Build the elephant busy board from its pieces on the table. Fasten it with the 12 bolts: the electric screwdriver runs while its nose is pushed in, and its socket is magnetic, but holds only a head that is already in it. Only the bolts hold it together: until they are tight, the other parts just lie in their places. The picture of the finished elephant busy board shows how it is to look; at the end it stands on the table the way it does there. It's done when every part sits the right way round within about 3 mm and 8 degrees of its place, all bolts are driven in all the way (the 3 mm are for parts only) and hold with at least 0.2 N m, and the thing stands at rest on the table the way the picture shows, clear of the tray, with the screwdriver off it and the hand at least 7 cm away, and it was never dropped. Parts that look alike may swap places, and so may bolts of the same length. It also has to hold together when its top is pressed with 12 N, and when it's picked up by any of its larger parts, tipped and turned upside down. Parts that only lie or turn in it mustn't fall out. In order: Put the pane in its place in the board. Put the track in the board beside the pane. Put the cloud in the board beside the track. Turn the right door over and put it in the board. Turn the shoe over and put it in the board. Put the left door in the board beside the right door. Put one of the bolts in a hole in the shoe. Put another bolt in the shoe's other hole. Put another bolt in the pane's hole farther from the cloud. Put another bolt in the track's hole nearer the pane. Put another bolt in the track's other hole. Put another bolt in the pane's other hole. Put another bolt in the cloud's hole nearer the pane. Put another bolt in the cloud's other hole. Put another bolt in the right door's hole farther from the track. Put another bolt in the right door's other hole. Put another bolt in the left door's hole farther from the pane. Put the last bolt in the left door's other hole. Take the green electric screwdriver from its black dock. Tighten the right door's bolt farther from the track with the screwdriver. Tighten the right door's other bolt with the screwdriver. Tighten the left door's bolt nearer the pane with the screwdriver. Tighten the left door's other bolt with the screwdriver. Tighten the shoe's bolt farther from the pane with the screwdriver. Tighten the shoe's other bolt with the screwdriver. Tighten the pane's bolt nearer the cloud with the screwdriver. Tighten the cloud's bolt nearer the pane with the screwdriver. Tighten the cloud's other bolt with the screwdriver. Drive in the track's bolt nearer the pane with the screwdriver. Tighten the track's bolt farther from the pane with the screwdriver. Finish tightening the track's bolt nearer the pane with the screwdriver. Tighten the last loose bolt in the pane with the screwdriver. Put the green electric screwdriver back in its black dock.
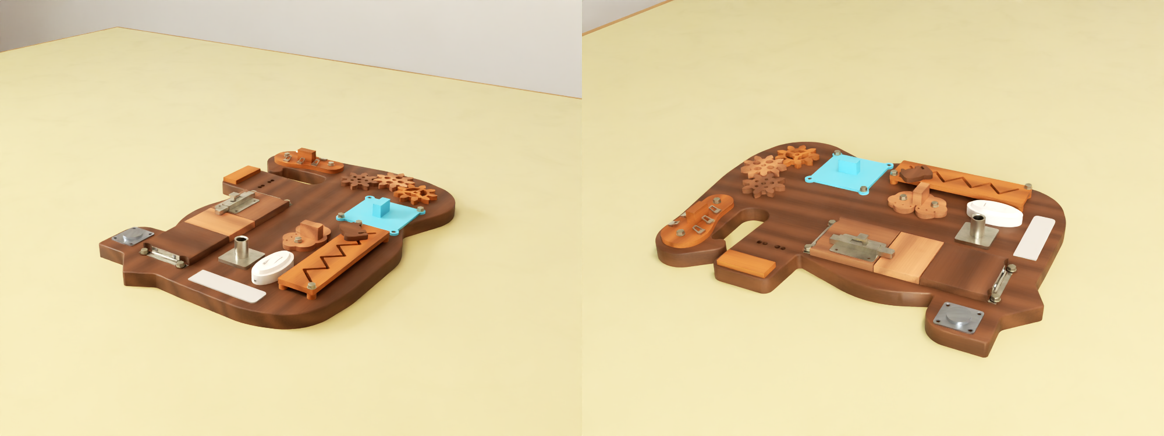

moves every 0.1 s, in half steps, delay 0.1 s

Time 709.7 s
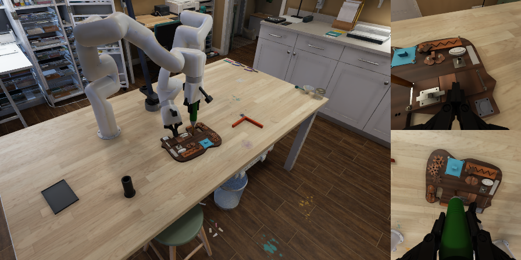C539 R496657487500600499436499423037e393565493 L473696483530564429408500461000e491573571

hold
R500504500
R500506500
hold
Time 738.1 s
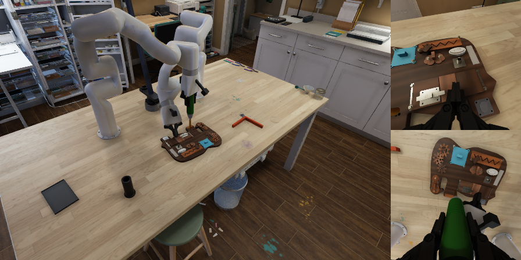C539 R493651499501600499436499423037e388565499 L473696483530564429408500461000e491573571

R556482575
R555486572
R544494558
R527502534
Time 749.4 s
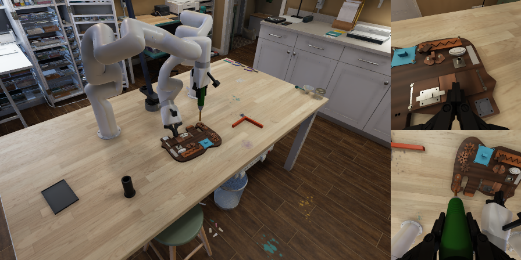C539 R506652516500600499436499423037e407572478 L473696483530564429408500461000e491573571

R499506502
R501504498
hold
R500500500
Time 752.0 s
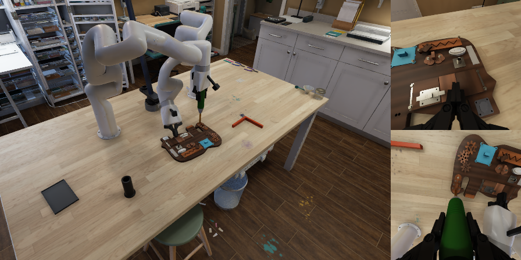C539 R506656516500600498436499423037e408572478 L473696483530564429408500461000e491573571

hold
hold
R500506500
R500508500
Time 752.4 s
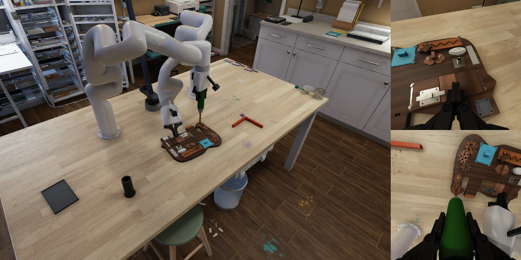C539 R505656516500600499436499423037e408572478 L473696483530564429408500461000e491573571

hold
hold
hold
R500508500
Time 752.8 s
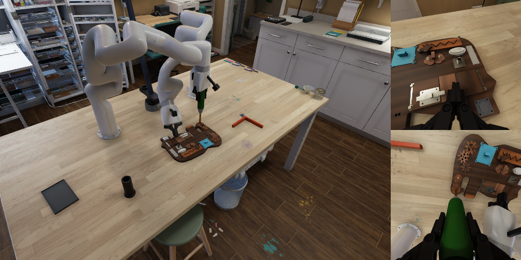C539 R505656516500600499436499423037e408573478 L473696483530564429408500461000e491573571

hold
hold
R498508499
hold
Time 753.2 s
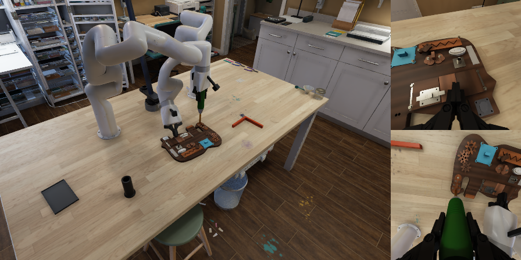C539 R506657516500600498436499423037e408573478 L473696483530564429408500461000e491573571

hold
hold
hold
hold
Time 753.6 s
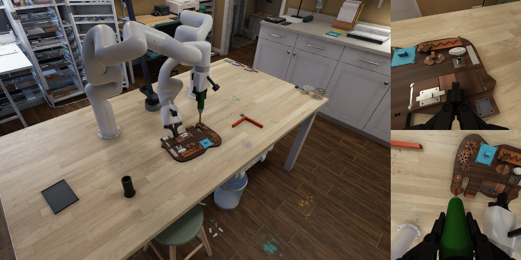C539 R505657516500600499436499423037e408572478 L473696483530564429408500461000e491573571

R500508500
hold
hold
hold
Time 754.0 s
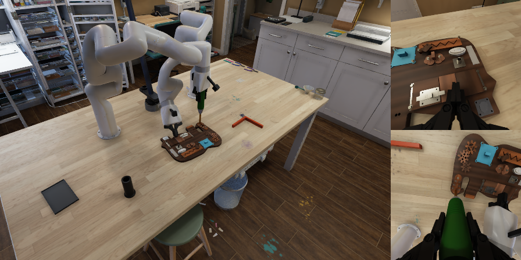C539 R505657516500600498436499423037e408573478 L473696483530564429408500461000e491573571

hold
hold
R500508500
hold
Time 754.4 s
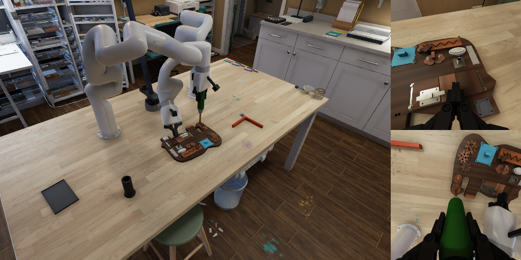C539 R505657516500600498436499423037e408573478 L473696483530564429408500461000e491573571

hold
hold
R498508499
hold
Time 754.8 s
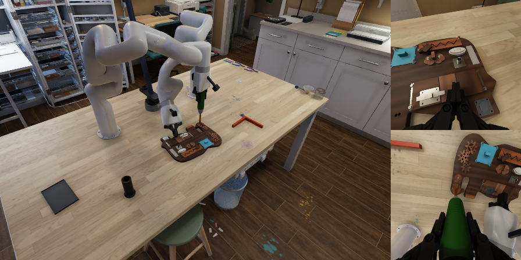C539 R506657516500600498436499423037e408573478 L473696483530564429408500461000e491573571

hold
hold
hold
R500508500
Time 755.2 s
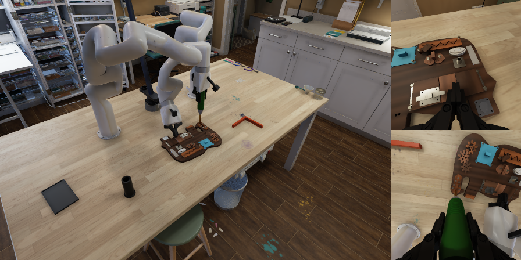C539 R505657516500600499436499423037e408573478 L473696483530564429408500461000e491573571

hold
hold
hold
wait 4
Re481478566
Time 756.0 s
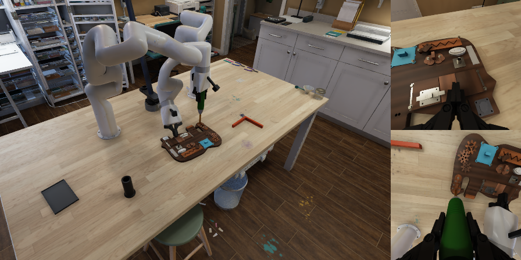C539 R506658516500600498436499423037e408573478 L473696483530564429408500461000e491573571

hold
Re489490524
Re505506478
Re507510465
